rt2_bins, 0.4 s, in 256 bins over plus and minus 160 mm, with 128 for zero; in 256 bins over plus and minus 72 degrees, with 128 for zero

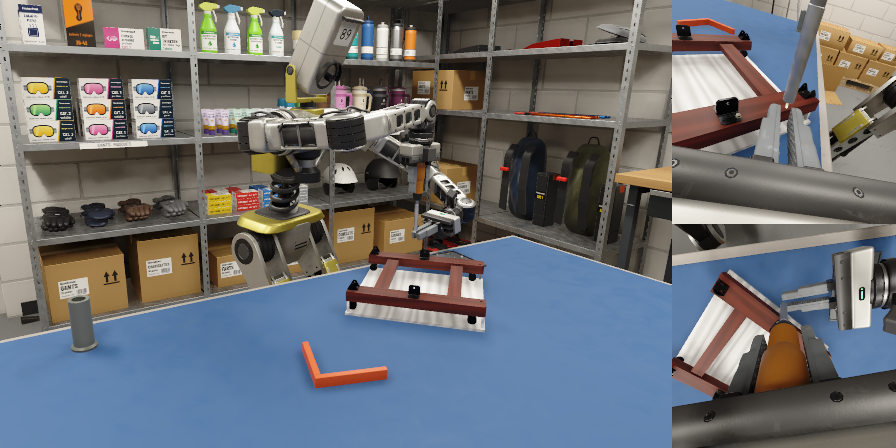R 389 63 239, 0 0 -100, 26 97 0, 35. L 391 76 101, -25 -94 -21, -97 26 0, 9. Base. Camera 1036 -1170 507, -58 77 -26, 80 60 1

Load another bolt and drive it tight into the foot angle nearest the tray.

0 128 128 137 128 128 128 254 128 128 128 128 128 128 233 128 128 128
